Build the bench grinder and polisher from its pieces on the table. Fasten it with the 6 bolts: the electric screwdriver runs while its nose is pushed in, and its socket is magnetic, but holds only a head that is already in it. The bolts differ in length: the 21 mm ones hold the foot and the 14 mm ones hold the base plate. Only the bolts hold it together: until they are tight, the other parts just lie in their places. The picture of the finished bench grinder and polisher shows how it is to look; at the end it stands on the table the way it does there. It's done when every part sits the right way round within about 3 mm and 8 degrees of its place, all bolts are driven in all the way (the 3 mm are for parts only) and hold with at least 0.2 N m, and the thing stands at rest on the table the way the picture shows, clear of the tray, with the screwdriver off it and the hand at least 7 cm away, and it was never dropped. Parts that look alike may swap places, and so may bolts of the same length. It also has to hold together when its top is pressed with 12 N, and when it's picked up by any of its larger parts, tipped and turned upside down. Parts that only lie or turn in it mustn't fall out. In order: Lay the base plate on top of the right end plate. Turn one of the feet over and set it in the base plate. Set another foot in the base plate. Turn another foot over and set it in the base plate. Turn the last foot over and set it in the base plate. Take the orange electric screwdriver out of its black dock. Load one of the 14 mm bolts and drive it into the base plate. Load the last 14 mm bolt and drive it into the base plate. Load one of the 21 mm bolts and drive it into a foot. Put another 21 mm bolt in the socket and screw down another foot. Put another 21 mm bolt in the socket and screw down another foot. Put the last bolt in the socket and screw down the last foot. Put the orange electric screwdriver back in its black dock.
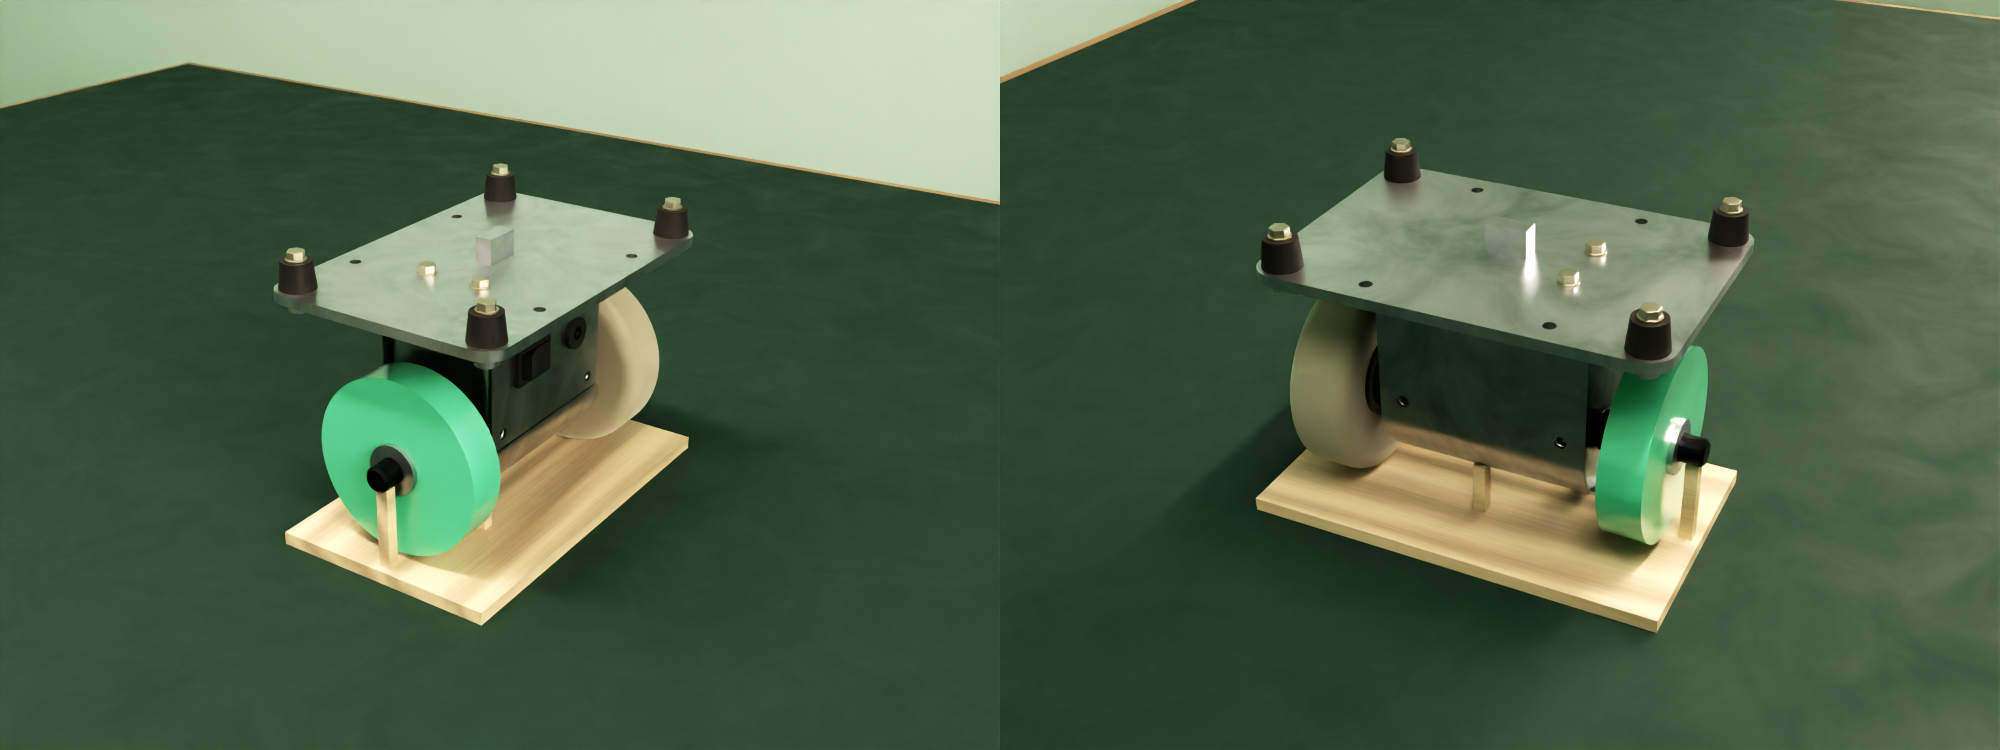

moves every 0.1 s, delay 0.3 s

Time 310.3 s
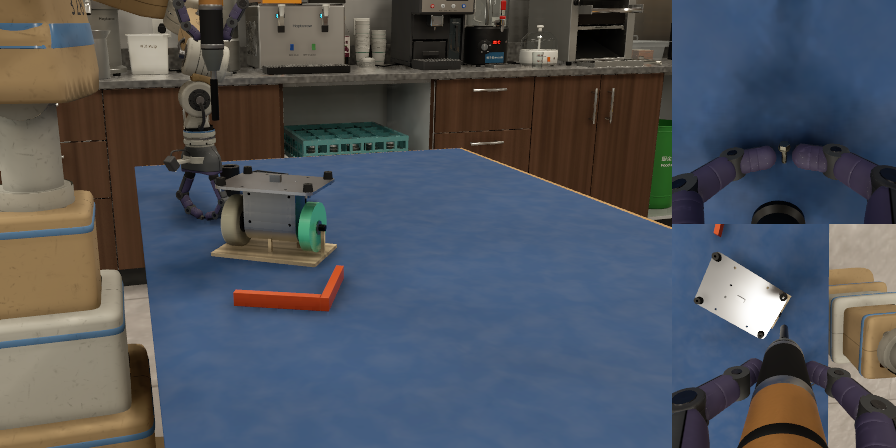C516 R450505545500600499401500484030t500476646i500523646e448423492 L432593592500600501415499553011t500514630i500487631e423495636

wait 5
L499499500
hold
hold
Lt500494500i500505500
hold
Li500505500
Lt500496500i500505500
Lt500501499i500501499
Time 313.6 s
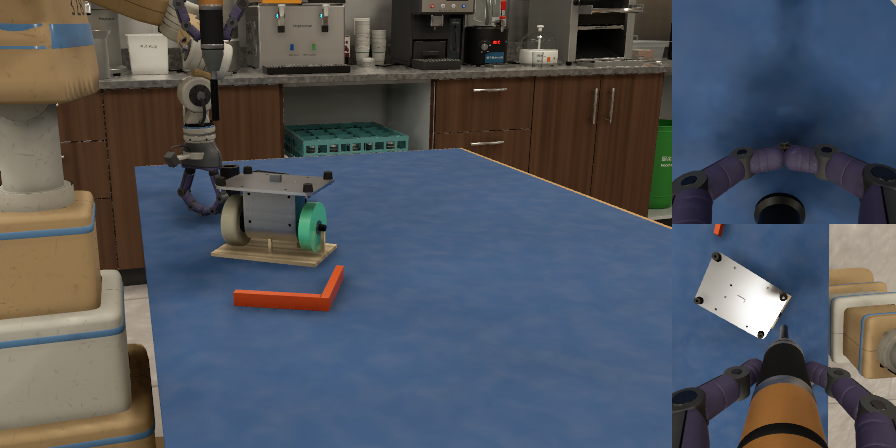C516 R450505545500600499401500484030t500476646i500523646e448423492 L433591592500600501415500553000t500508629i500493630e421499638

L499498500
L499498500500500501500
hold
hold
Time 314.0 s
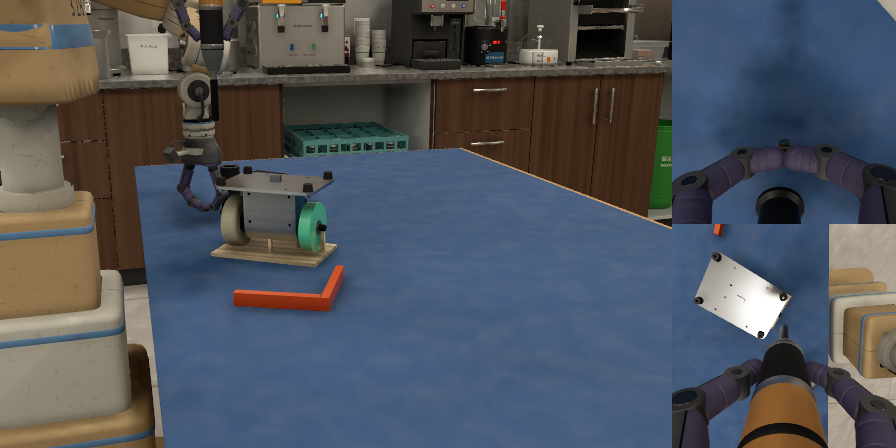C516 R450505545500600499401500484030t500476646i500523646e448423492 L433589591500600501415500553000t500508629i500494630e422496638

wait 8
L499498500
L499495501
L500489501e503489501
L499475501e506475502
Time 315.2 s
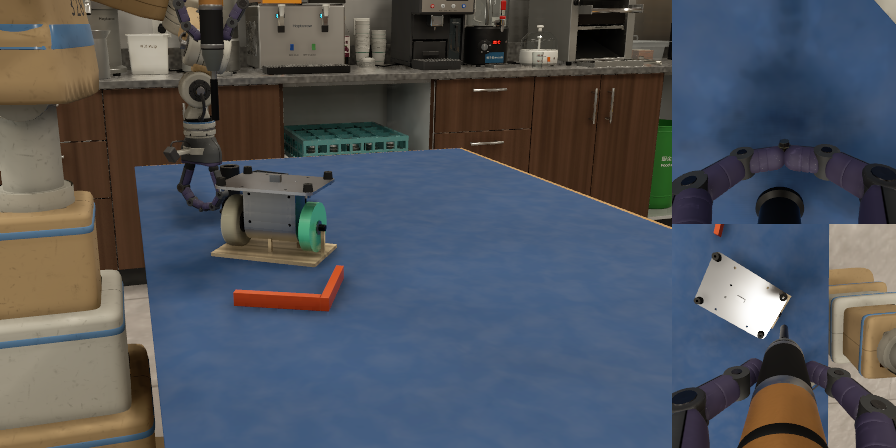C516 R450505545500600499401500484030t500476646i500523646e448423492 L433589591499600501415499553000t500508629i500494630e422496637

L499462500e508462502
L499456500500500500500e507458502
L499457499e505457500
L499468499
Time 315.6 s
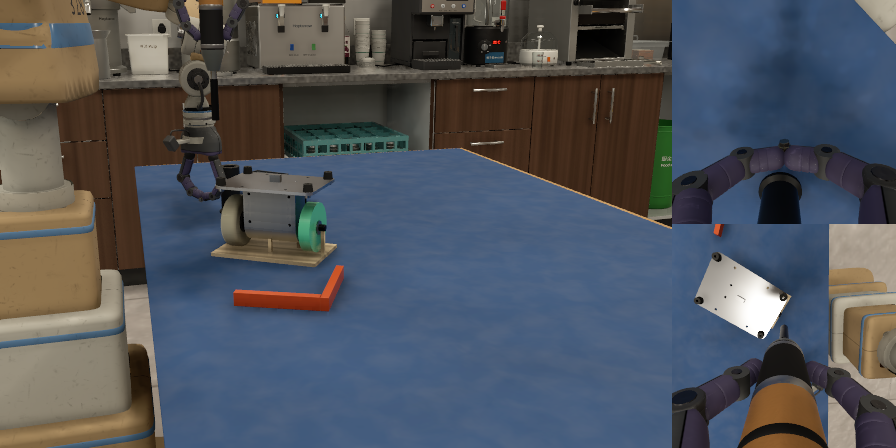C516 R450504545500600499401500484030t500476646i500523646e448423492 L433584592500600501415499553000t500508629i500494630e423491638

L499483499
L499493500
hold
hold
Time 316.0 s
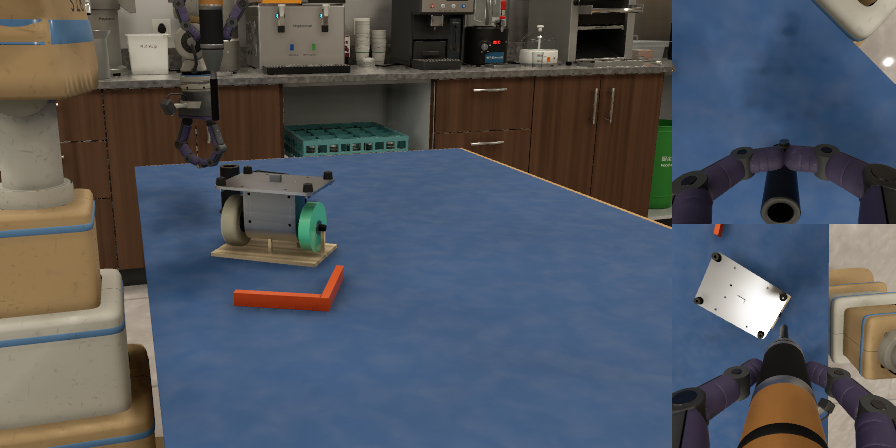C516 R450505545500600499401500484030t500476646i500523646e448422492 L433567591500600501415500553000t500508629i500494630e426474638

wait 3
B500506500
B500519500
B500533500
B500546500
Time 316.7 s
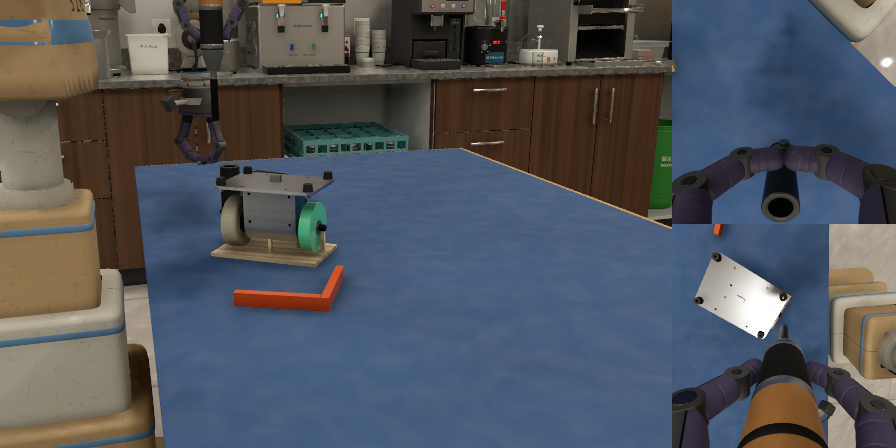C516 R450505545500600499401500484030t500476646i500523646e448422492 L433566591500600501415499553000t500508629i500494630e426473638

B501553500
B501558500
B501557501
B500552501
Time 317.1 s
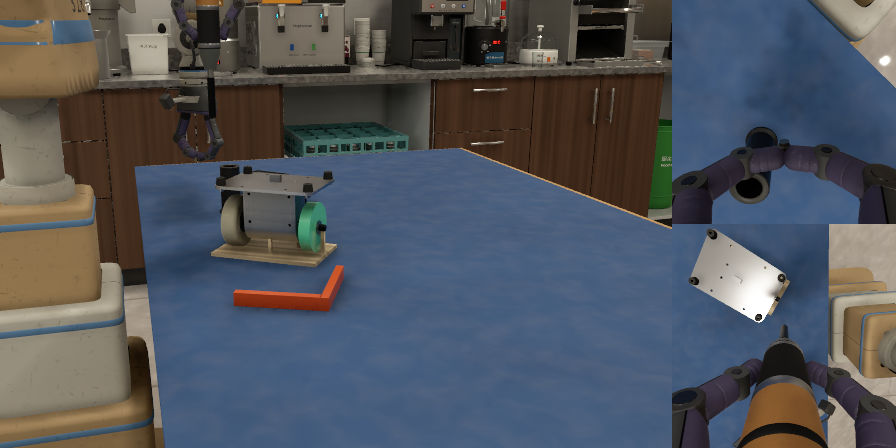C516 R446505557500600499401500484030t500476646i500523646e444422505 L429566603500600501415499553000t500508629i500494630e422474652

B500543500
B500529500
B500513500
hold
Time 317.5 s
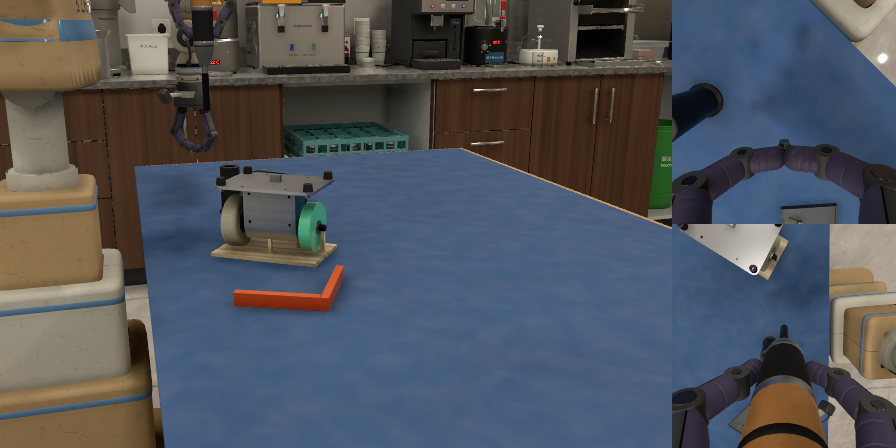C516 R440505580500600499401500484030t500476646i500523646e438422527 L423566627499600501415499553000t500508629i500494630e416474673

hold
hold
hold
hold
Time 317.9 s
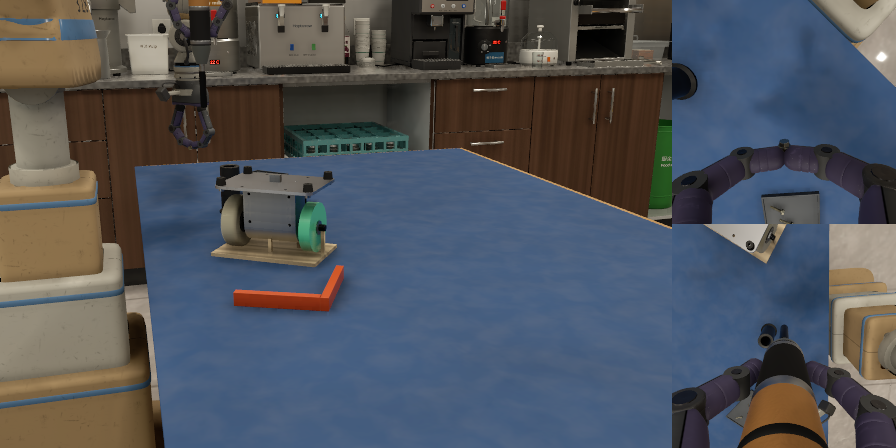C516 R438505587500600499401500484030t500476646i500523646e436422533 L420566633500600501415499553000t500508629i500494630e414473680

hold
hold
hold
hold
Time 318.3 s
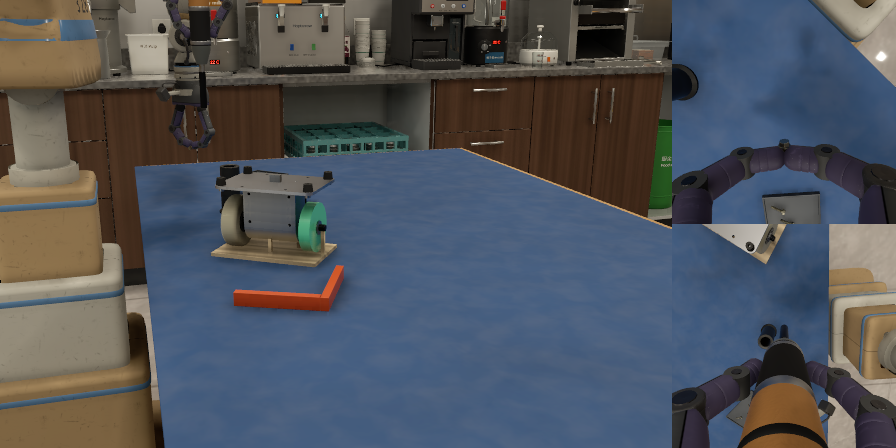C516 R438505587500600499401500484030t500476646i500523646e436422534 L420566634500600501415499553000t500508629i500494630e413473681

hold
hold
hold
hold
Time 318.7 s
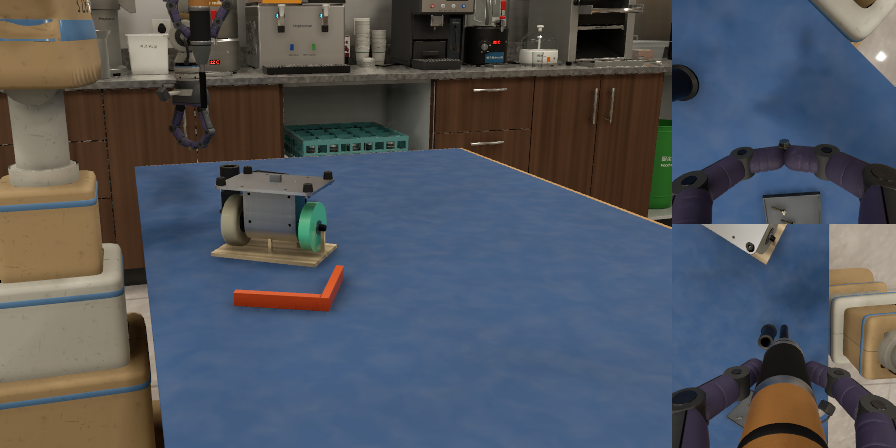C516 R438505587500600499401500484030t500476646i500523646e436422534 L421566633500600501415499553000t500508629i500494630e413473680

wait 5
L499499501
L499500503
L499501510
L499503521
L499505532
L500505542
L501503548
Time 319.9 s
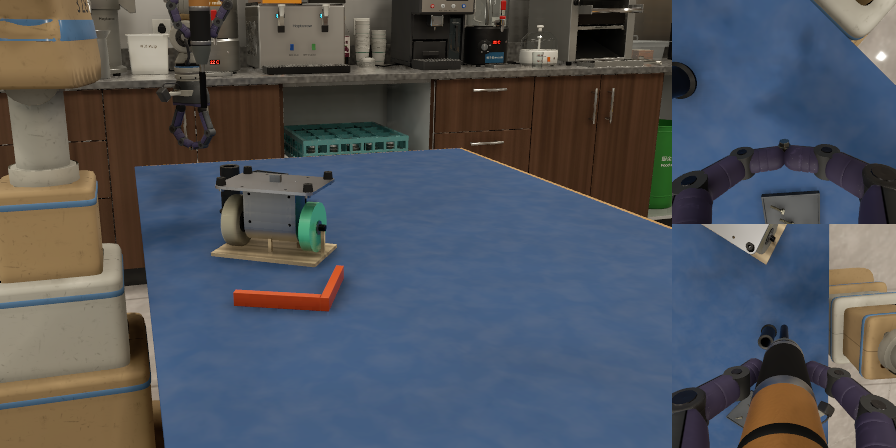C516 R438505587500600499401500484030t500476646i500523646e436422534 L421567635500600501415499553000t500508629i500494630e413474682

L502499548
L502496546499499499500e479492536
L501494540498498498500
L501493524493495497500
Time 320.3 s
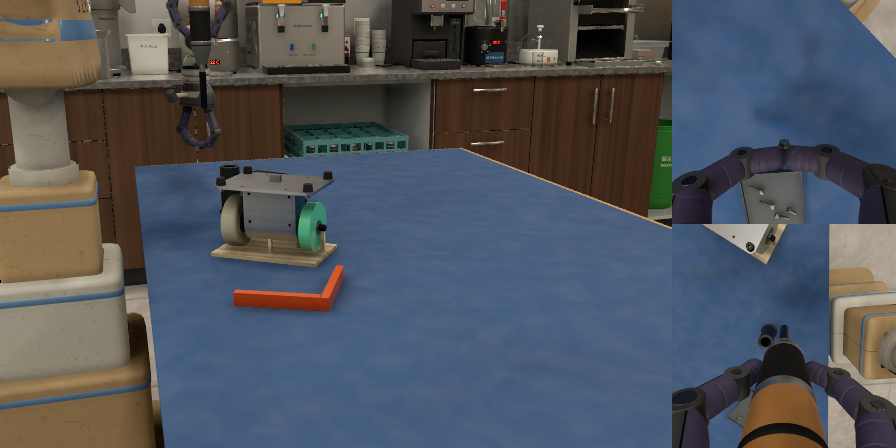C516 R438505587500600499401500484030t500476646i500523646e436422534 L421569649500600501415499553000t500508629i500494630e408474696

L501492499486490495500
L502491478480486493500i500508495
L504489465476484492500
L504488459473483493500
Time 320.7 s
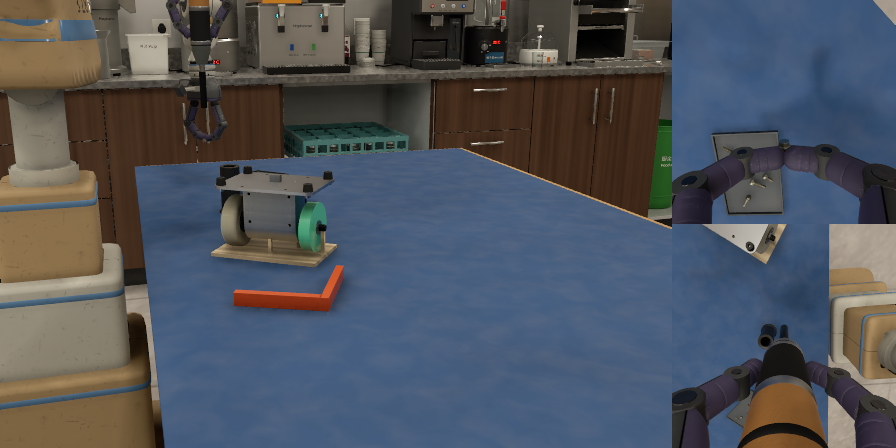C516 R438505587500600499401500484030t500476646i500523646e436422534 L422567667502600496414504550000t500508629i500494630e397472712

L504489457472484494500e474523517
R499498500 L503490455470484495500
R498498504 L504491456469485497500
R496497511 L504492457468487498500
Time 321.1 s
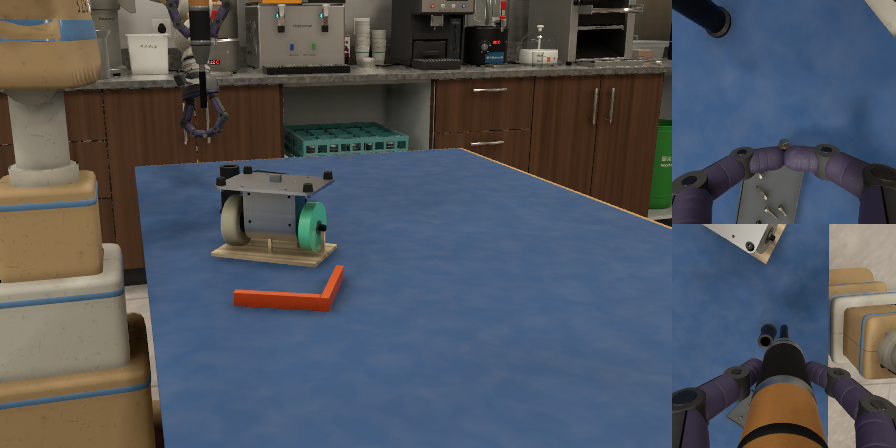C516 R438504587500600499401500484030t500476646i500523646e436422534 L424564657514594470407523529000t500508629i500494630e386478722

R493496521 L503492458468488499500
R491496529 L503491457467489500500e487538492
R489497531 L505489456467490501500
R491498525 L505489455467492502500
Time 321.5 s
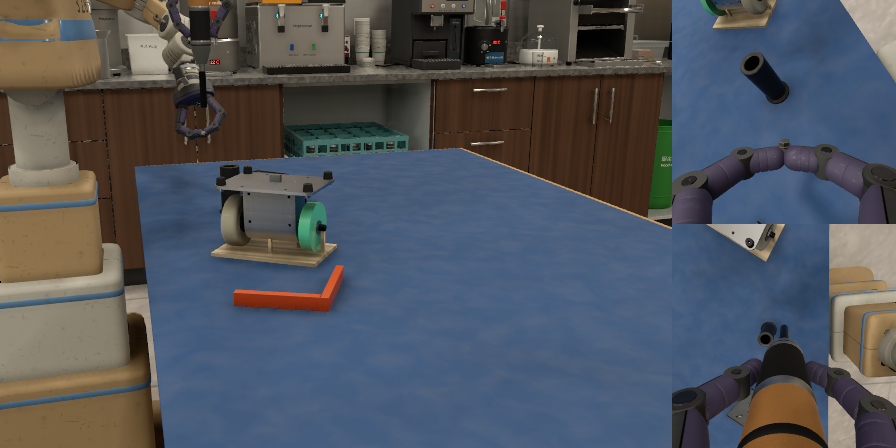C516 R437504590500600499401500484030t500476646i500523646e436422537 L427559636531570435406533491000t500508629i500494630e377491725

R494498514 L504490454467494502500
R497498505 L503492456469496502500
L502494462474497502500
R499498499 L502496473482498502500
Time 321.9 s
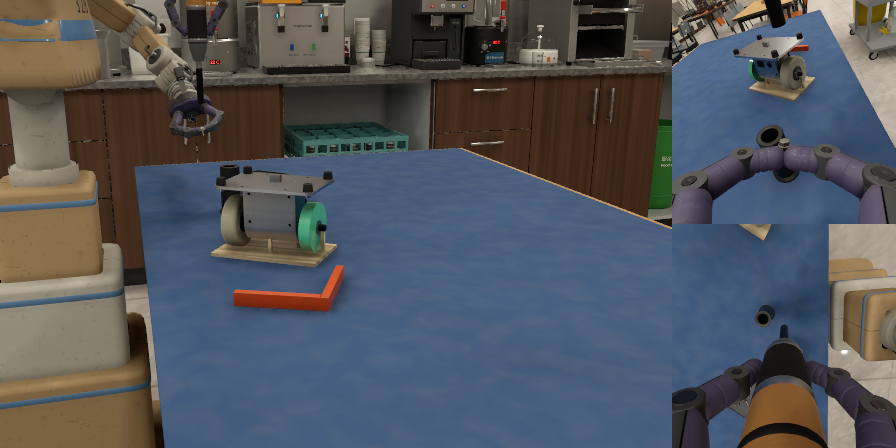C516 R433504602500600498401500484030t500476646i500523646e433422549 L430554618540535416409520464000t500508629i500494630e373507719

L501497485490499501500
L500498494496500500500
L500498497
hold
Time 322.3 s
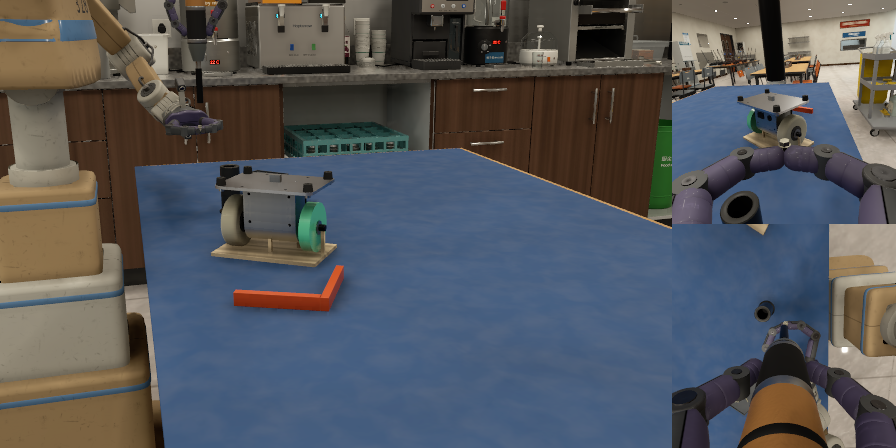C516 R433504604500600499401500484030t500476646i500523646e432423550 L432551603544504410410502456000t500508629i500494630e372523707

hold
L499499499
hold
hold
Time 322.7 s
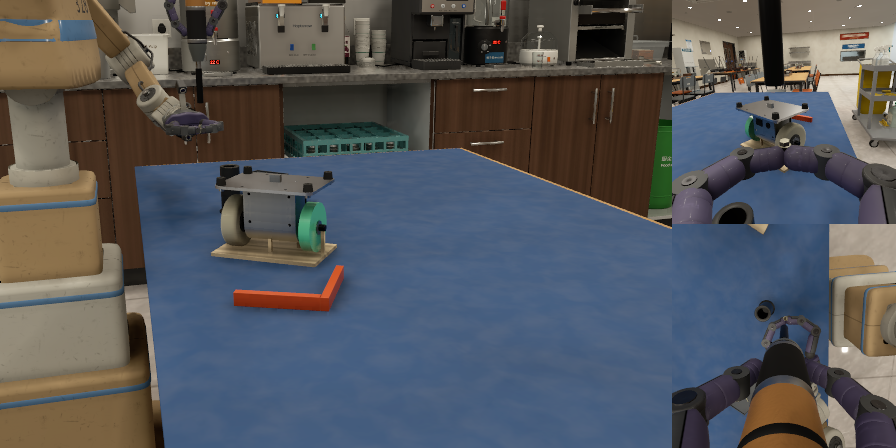C516 R433504604500600499401500484030t500476646i500523646e432423550 L432550602544501410410501456000t500508629i500494630e372524705

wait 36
Lt500495498
hold
hold
hold
Lt500496497
hold
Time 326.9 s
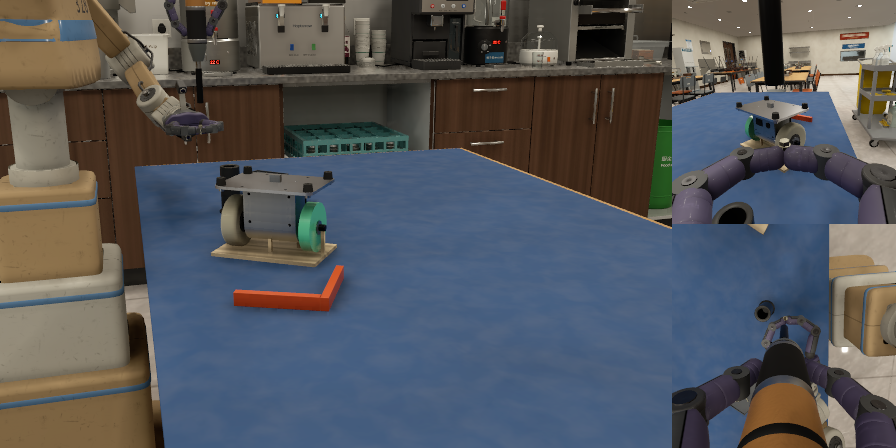C516 R433504604500600499401500484030t500476646i500523646e432423550 L432550602544501410410501456000t500507629i500494630e372524705

hold
R499499498
R499502498
R498507496
R498514494
R498516494
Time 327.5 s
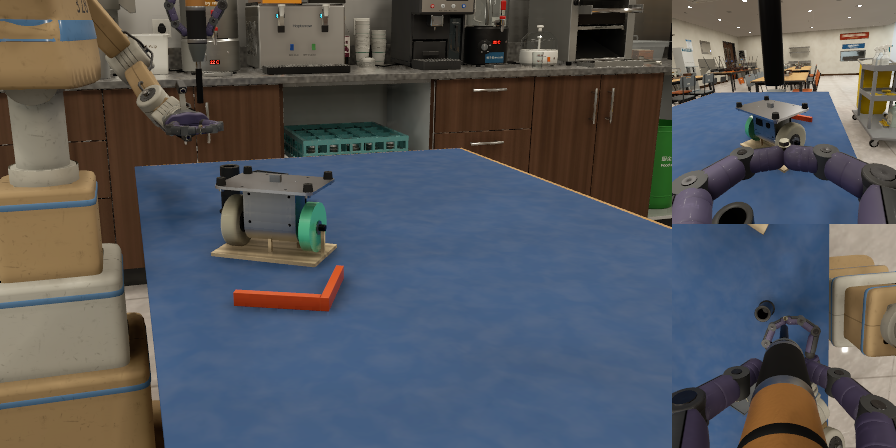C516 R433504604500600499401500484030t500476646i500523646e432423550 L432550602544501410410501456000t500507629i500494630e372524705

R498515496
R499510498
R499504499
R499500499 L499498499
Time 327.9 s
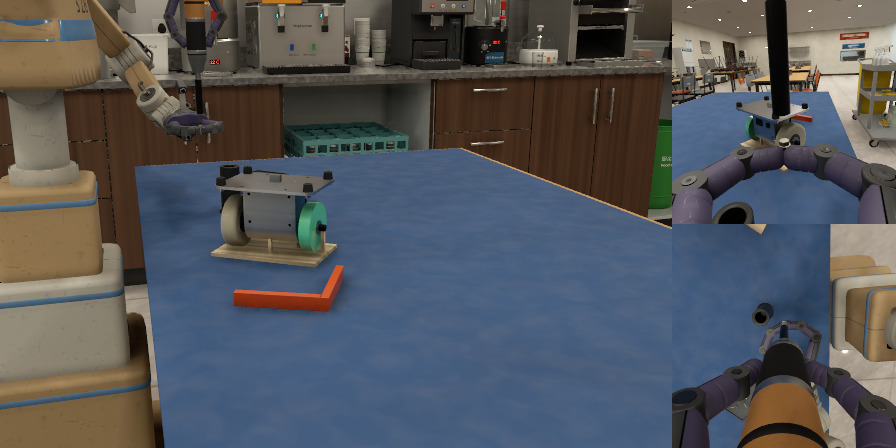C516 R433510602500600499401500484030t500476646i500523646e435426550 L432550602544501410410501456000t500507629i500494630e372524705

hold
hold
hold
hold
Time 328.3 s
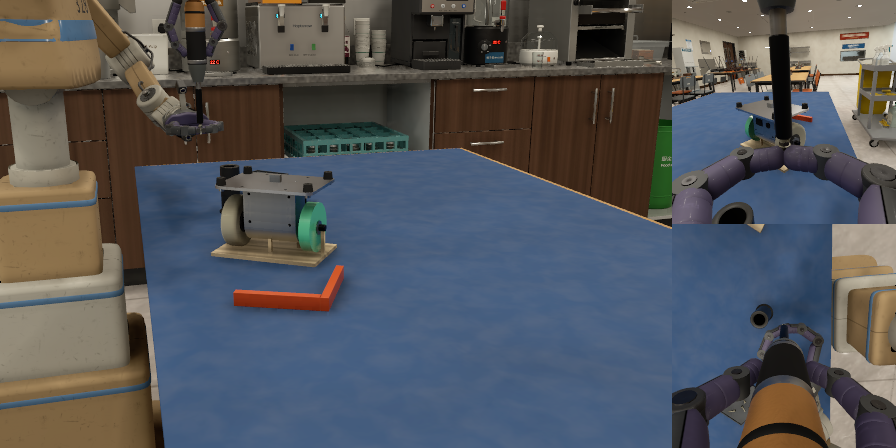C516 R433514602500600499401500484030t500476646i500523646e437428550 L432550602544501410410501456000t500507629i500494630e372524705

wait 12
R499499499
hold
R499499499
hold
hold
R500498499
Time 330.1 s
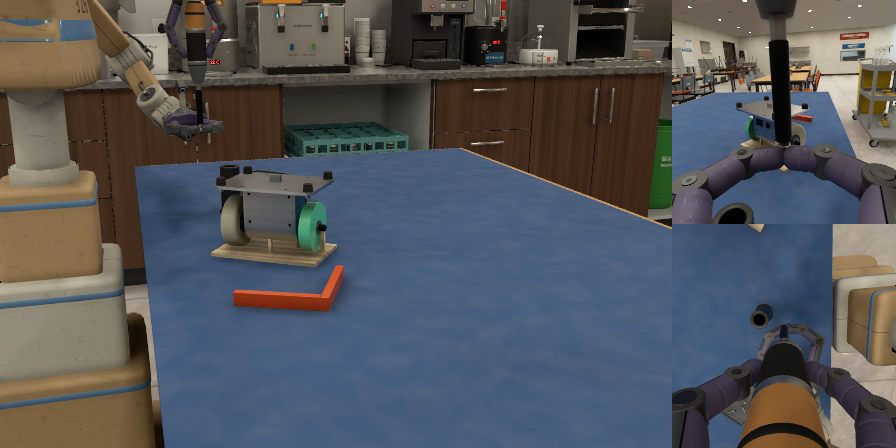C516 R433514602500600499401500484030t500476646i500523646e437428551 L432550602544501410410501456000t500507629i500494630e372524705

hold
R499498500
R497498500
R496498499
R496498498
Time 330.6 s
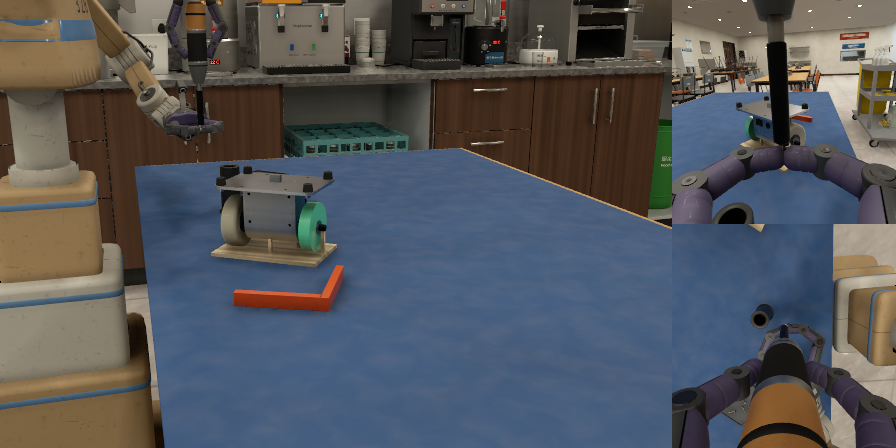C516 R433514602500600499401500484030t500476646i500523646e437428551 L432550602544501410410501456000t500507629i500494630e372524705

R497498497
R499498496
R500498496
R501498497
